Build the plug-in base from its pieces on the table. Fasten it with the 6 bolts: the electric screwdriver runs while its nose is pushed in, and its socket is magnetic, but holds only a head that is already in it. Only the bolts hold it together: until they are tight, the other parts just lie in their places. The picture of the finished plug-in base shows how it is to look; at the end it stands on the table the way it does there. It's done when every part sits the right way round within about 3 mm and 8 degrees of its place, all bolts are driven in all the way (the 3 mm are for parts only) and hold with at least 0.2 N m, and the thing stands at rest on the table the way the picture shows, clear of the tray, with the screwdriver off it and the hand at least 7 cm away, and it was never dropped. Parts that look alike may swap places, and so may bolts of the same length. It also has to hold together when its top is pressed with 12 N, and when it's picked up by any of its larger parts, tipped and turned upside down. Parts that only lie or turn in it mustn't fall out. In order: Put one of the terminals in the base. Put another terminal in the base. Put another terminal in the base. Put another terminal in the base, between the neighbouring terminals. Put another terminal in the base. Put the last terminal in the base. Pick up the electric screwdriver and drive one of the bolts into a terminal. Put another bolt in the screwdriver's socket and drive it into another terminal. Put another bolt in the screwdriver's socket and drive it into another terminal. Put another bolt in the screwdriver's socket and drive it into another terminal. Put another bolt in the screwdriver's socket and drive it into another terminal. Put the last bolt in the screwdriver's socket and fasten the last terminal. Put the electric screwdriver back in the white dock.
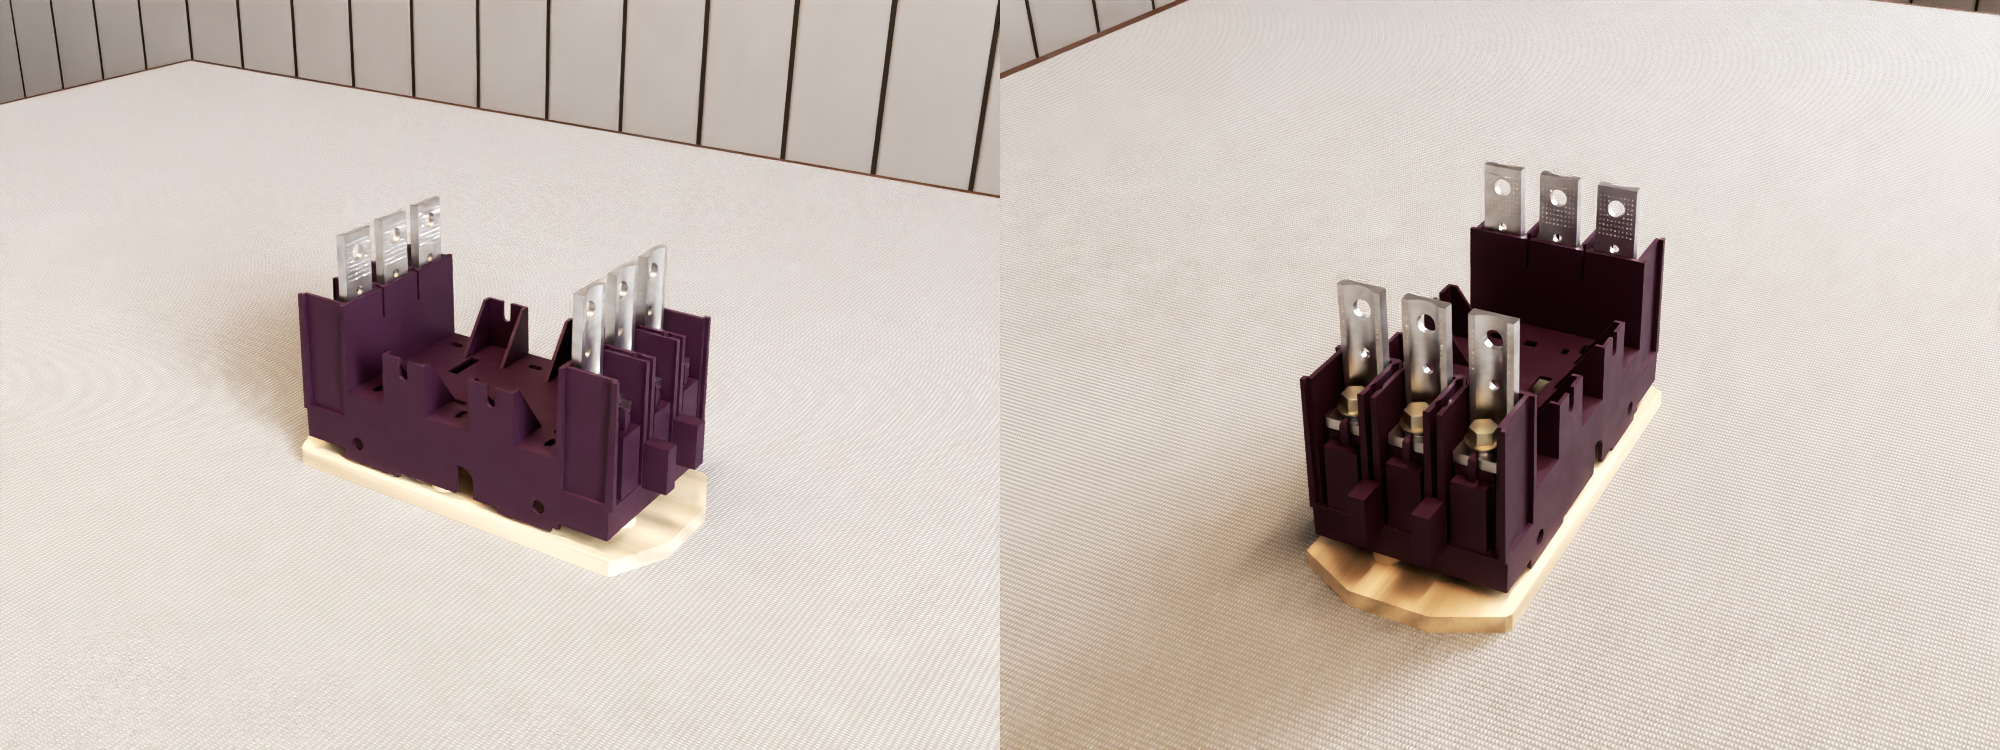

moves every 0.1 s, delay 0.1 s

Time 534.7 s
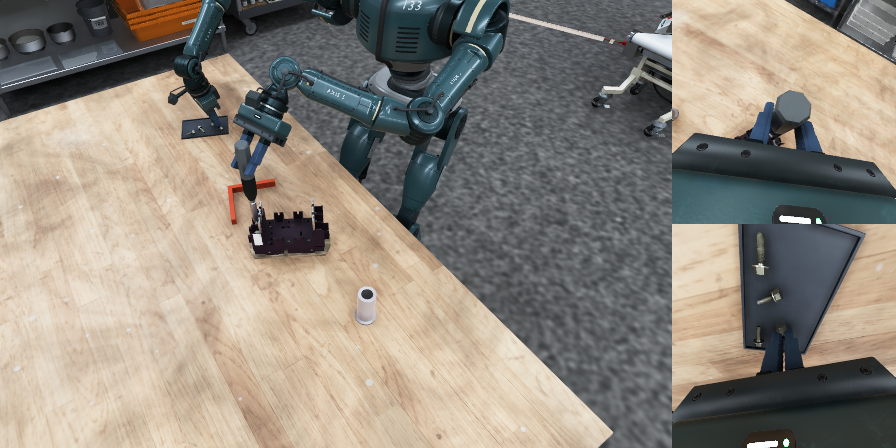C548 R402723556517598512441500581005e422629606 L450661429457569442420500560029e545647455

hold
hold
hold
hold
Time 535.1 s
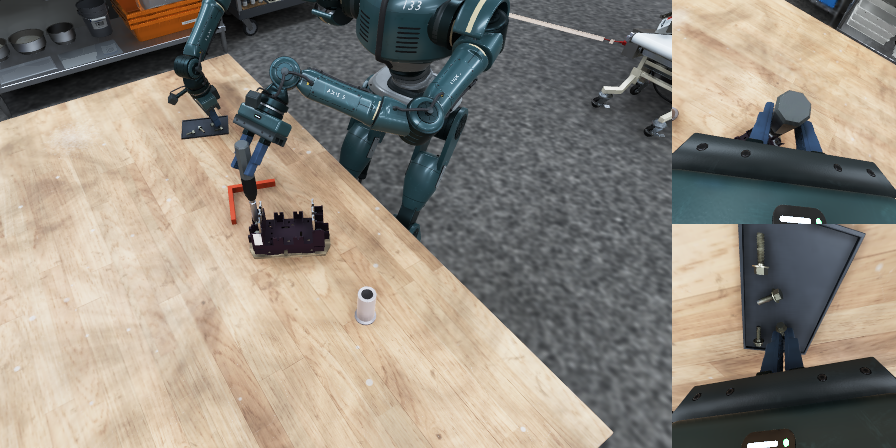C548 R402723556517598512441500581005e422629606 L450661429457569442420500560029e545647455

hold
hold
hold
hold
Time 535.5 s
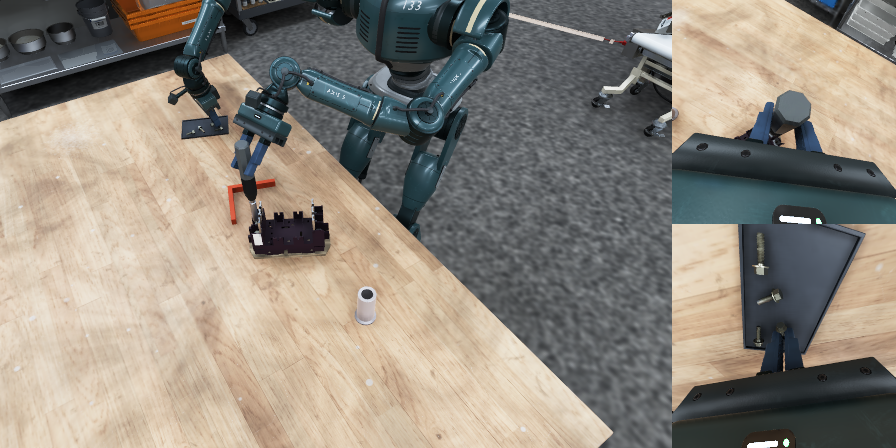C548 R402723556517598512441500581005e422629606 L450661429457569442420500560029e545647455

hold
hold
hold
hold
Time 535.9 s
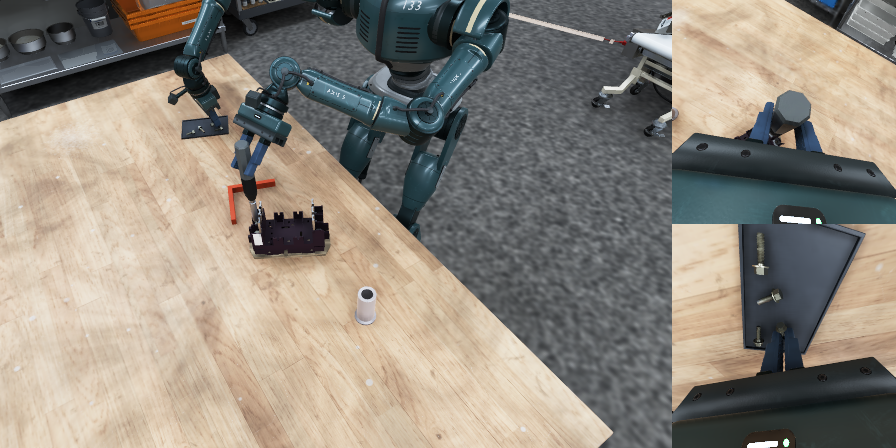C548 R402723556517598512441500581005e422629606 L450661429457569442420500560029e545647455

hold
hold
hold
hold
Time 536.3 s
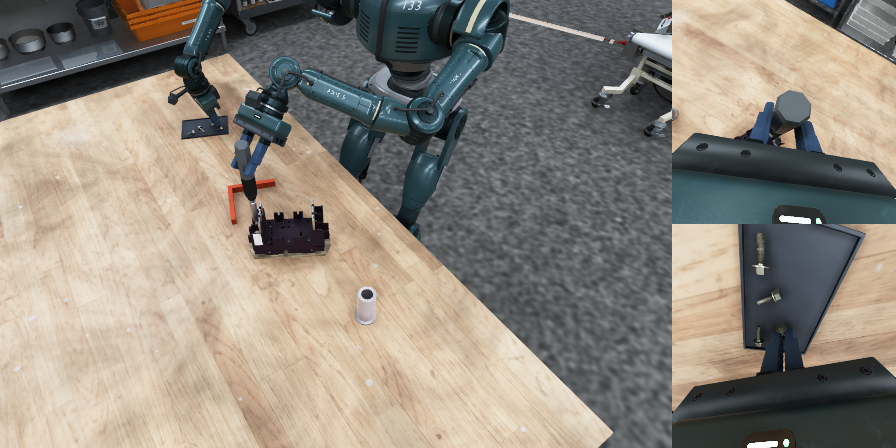C548 R402723556517598512441500581005e422629606 L450661429457569442420500560029e545647455

hold
hold
hold
hold
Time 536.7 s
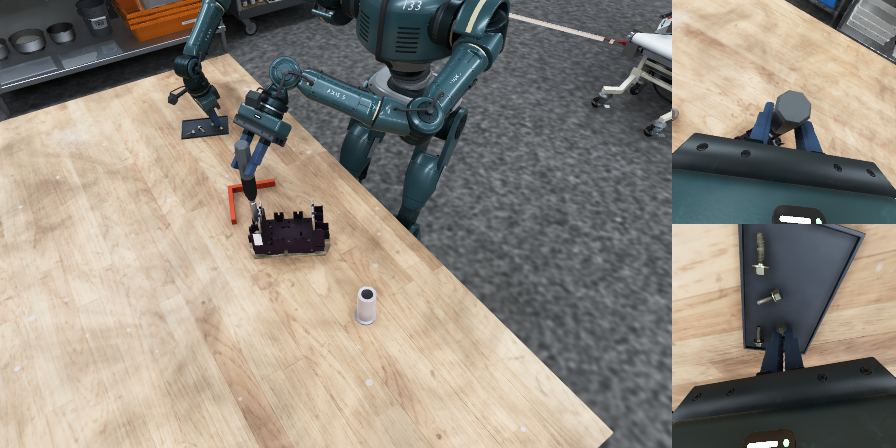C548 R402723556517598512441500581005e422629606 L450661429457569442420500560029e545647455

hold
hold
L501504500
L502504499
